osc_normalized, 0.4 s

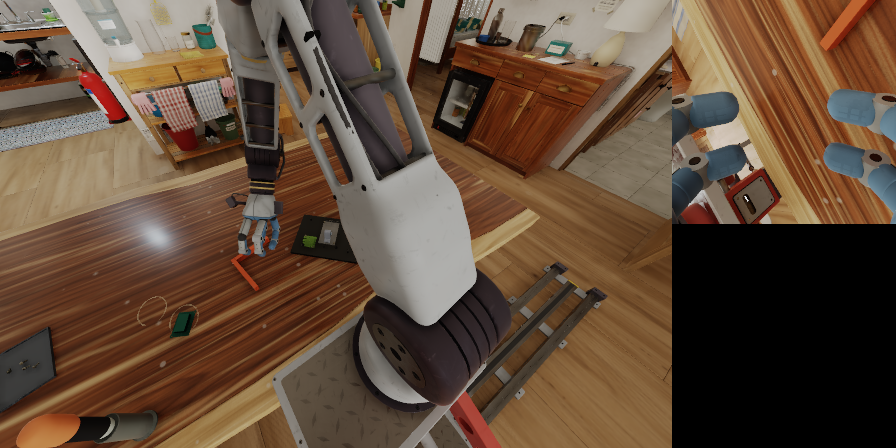R 642 132 896, -50 44 -75, 58 -48 -66, 49, tips 18 -32 132, 18 32 131, -18 33 131, -18 -32 131. Base. Head -34 50. Camera 273 147 1383, 53 -36 -77, -56 -83 0

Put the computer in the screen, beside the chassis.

[0.030, 0.582, 0.018, -0.433, -0.219, 0.204, 0.23, 0.000, 0.000, 0.000, 0.000, 0.000, 0.000, 0.000, 0.000, 0.000, 0.000, 0.000, 0.000, 0.000, 0.000, 0.000, 0.000, 0.000]
